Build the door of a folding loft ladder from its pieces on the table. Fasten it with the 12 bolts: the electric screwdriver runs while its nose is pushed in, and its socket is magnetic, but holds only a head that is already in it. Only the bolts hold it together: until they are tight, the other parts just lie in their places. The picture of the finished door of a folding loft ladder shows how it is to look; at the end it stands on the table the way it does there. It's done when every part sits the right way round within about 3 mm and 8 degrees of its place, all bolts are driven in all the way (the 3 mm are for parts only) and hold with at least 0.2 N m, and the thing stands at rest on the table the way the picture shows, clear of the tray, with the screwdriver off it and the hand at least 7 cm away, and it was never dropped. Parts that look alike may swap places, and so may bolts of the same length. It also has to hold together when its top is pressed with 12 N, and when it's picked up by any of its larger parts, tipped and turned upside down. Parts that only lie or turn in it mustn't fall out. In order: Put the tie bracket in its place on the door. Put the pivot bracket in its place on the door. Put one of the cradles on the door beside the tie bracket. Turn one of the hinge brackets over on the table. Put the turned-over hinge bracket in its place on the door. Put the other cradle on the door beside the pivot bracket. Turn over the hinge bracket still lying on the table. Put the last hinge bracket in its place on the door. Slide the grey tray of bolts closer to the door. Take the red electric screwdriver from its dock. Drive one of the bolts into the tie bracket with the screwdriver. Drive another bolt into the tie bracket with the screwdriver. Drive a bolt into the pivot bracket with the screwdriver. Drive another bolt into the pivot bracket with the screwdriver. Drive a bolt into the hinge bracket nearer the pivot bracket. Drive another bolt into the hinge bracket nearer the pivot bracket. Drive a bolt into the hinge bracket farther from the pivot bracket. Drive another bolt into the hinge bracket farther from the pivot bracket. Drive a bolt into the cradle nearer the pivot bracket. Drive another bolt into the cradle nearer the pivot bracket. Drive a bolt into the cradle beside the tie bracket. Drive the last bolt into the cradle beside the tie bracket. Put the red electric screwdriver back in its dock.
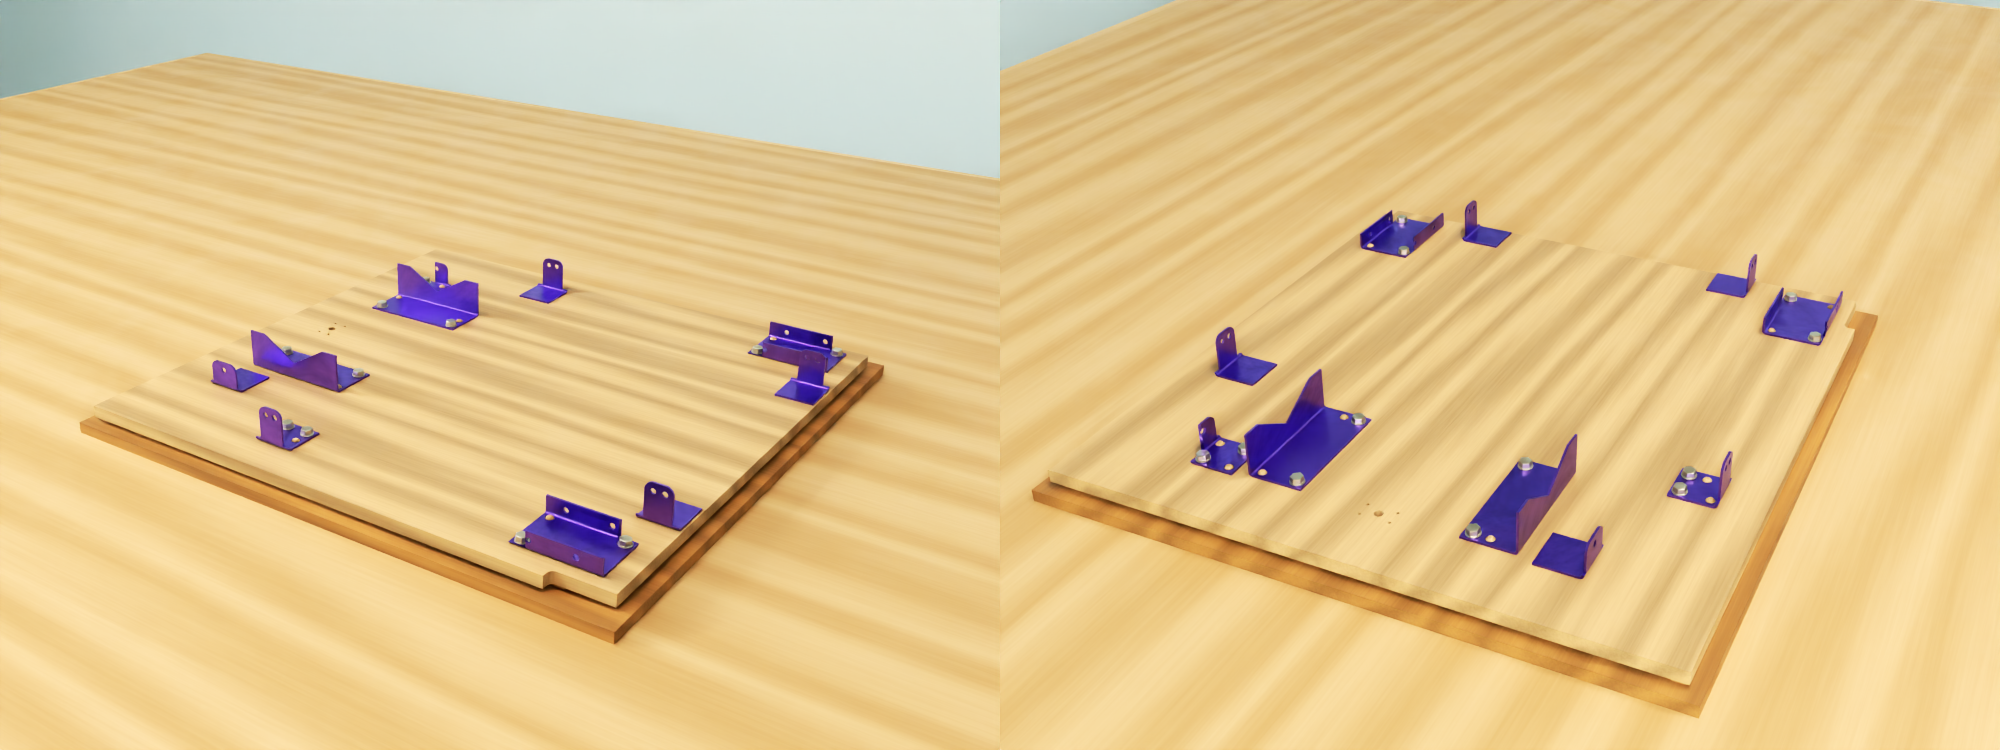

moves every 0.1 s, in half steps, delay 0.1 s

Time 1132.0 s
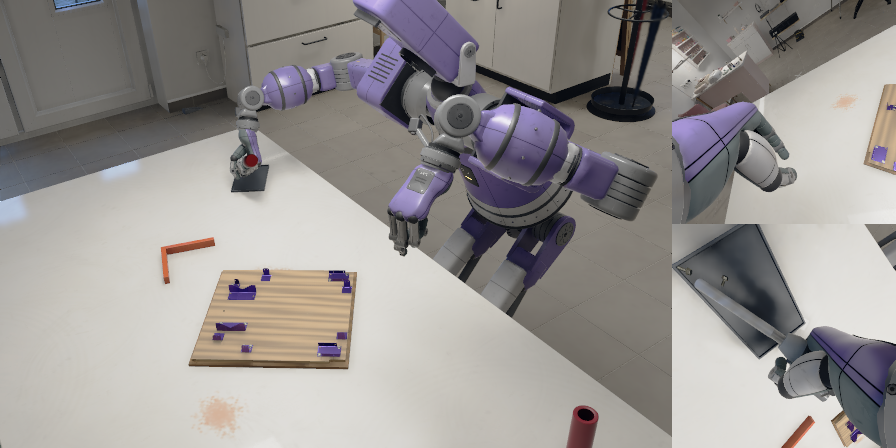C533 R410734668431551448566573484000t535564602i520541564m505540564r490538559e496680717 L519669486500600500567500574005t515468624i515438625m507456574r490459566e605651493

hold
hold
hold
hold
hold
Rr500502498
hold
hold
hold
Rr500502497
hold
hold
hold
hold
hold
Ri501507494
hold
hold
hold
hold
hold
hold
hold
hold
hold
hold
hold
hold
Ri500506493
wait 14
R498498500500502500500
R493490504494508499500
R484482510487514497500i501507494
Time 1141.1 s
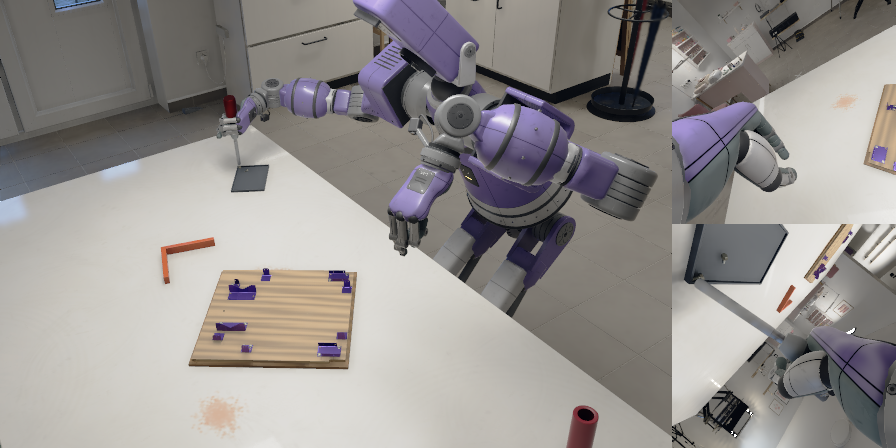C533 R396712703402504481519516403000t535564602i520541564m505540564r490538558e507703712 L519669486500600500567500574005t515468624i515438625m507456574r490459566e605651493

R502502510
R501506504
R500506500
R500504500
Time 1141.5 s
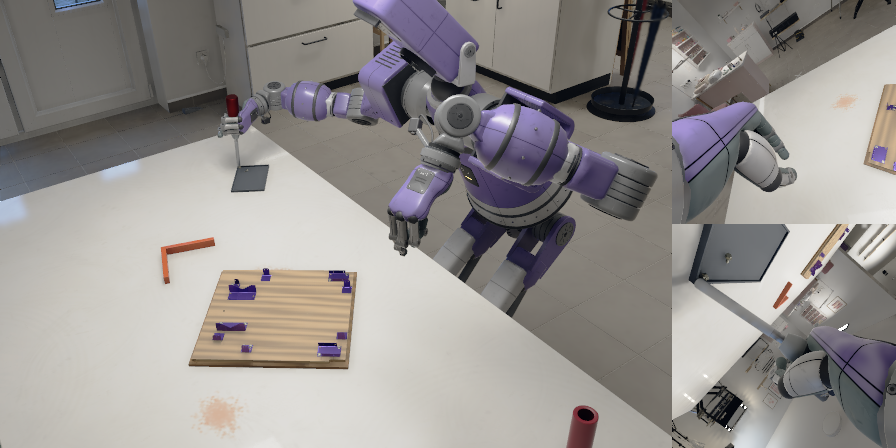C533 R397712705402500481519513403000t535564602i520541564m505540564r490538558e506705711 L519669486500600500567500574005t515468624i515438625m507456574r490459566e605651493

R502498500
R503490497i501507494
R504490493
R507494488
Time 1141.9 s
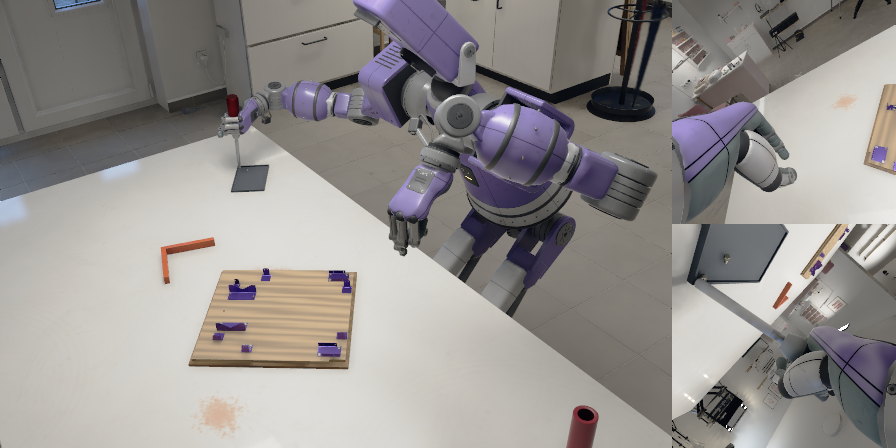C533 R397712704402500481519514403000t535564602i521541564m505540564r490538558e507705711 L519669486500600500567500574005t515468624i515438625m507456574r490459566e605651493

R508500490
R505506495
R501508498r500502498
R500506498
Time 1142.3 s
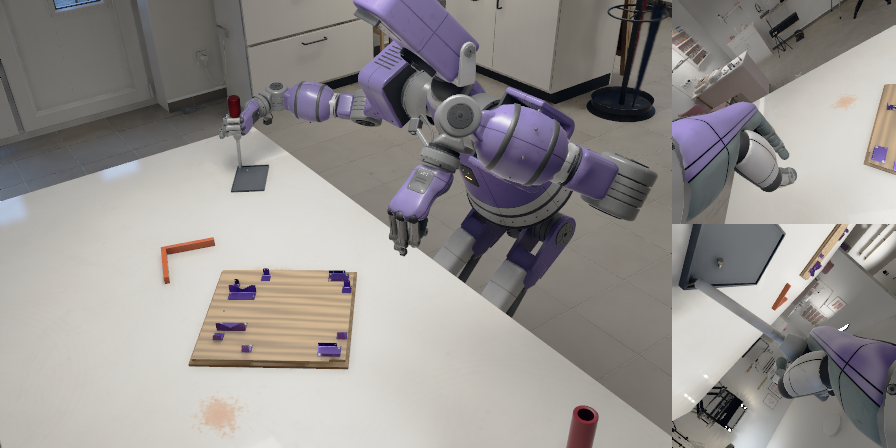C533 R398712703402501481519514403000t535564602i521541564m505540564r490538558e509706711 L519669486500600500567500574005t515468624i515438625m507456574r490459566e605651493

R504502499500504498500
R508502500500510498500
R516502500500520500500
R523502503500530500500
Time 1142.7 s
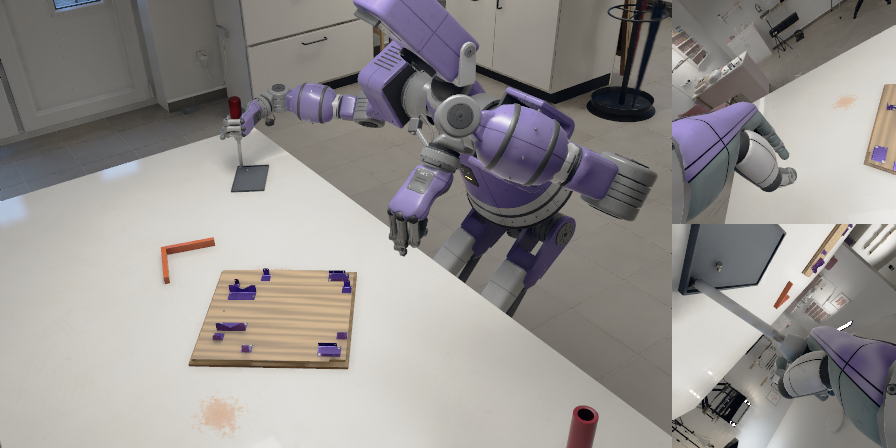C533 R399713703401501486514513402000t535564602i521541564m505540564r490538559e511707711 L519669486500600500567500574005t515468624i515438625m507456574r490459566e605651493

R528500506500538500500
R529500510500540500500
R531500511498540500500
R531502511498540500500
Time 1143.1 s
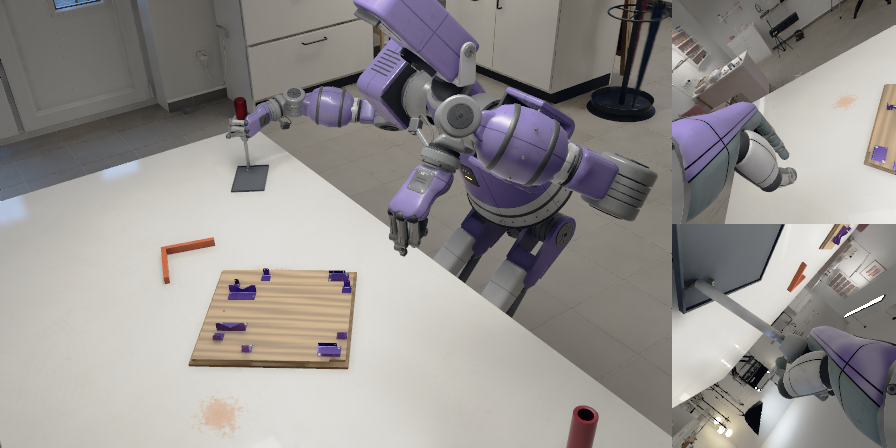C533 R405713706401501513487514402000t535564602i521541565m505540564r490538559e525711711 L519669486500600500567500574005t515468624i515438625m507456574r490459566e605651493

R531502509500538500500
R529500510500536500500
R528498508500534500500i500506493
R528498506500532502500e501364557
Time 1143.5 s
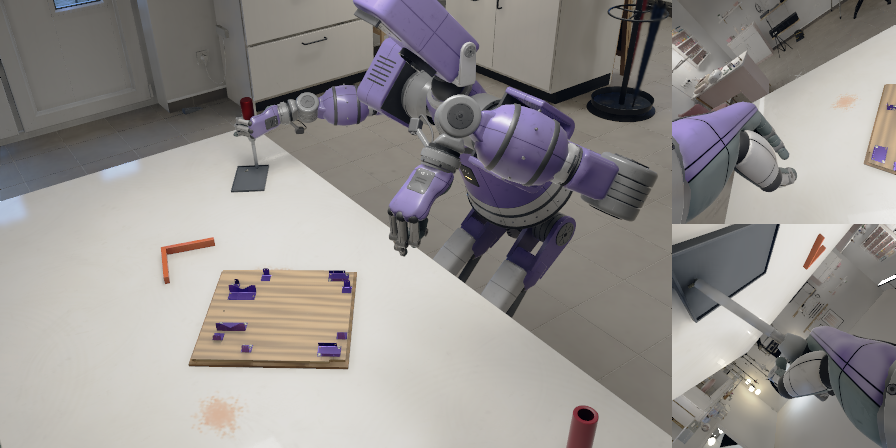C533 R411713709408501539461513409000t535564602i521541565m505540564r490538559e537704716 L519669486500600500567500574005t515468624i515438625m507456574r490459566e605651493

R528500504499530502500e484388539
R529500510500534500500
R529500510500534500500
R524500513500526498500
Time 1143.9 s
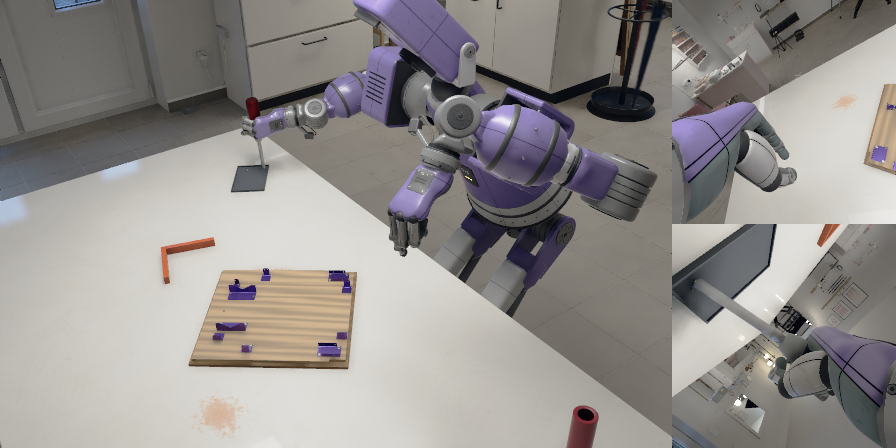C533 R418713711419500559442513420000t535564602i520541564m505540564r490538559e536680725 L519669486500600500567500574005t515468624i515438625m507456574r490459566e605651493

R514502515500514498500
R506500515502506500500
R502500516
R501500514
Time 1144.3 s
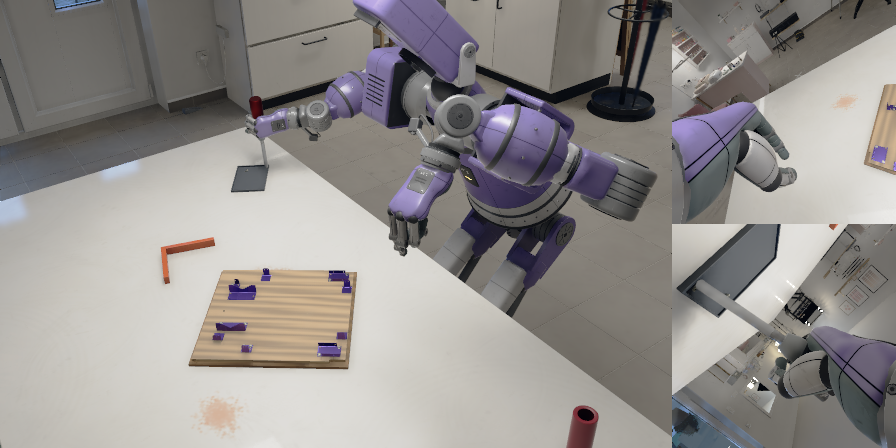C533 R421713714425499567434513426000t535564602i520541564m505540564r490538558e535677725 L519669486500600500567500574005t515468624i515438625m507456574r490459566e605651493

R502500510500500498500
R501496504
R500494502
R500490500r499502498
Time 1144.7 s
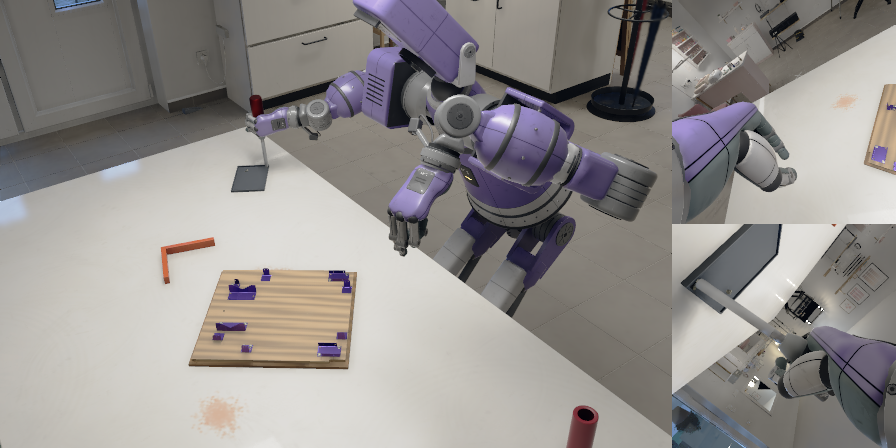C533 R421712715426500567433512426000t535564602i520541564m505540564r490538558e536678725 L519669486500600500567500574005t515468624i515438625m507456574r490459566e605651493

R500490498
R498490499
hold
hold
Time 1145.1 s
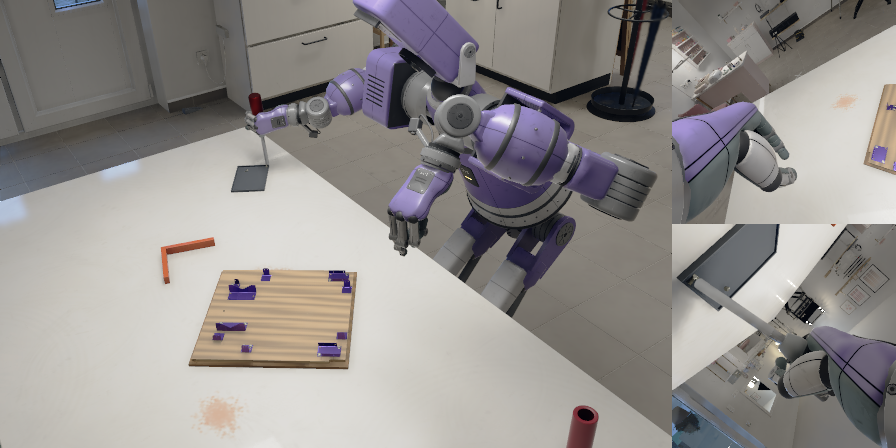C533 R421711715425500567434513426000t535564602i520541564m505540564r490538559e536676725 L519669486500600500567500574005t515468624i515438625m507456574r490459566e605651493

Ri501507494r500502497
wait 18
Ri501506493
hold
hold
hold
Rr500502498
hold
hold
hold
hold
hold
Rm500507496
hold
hold
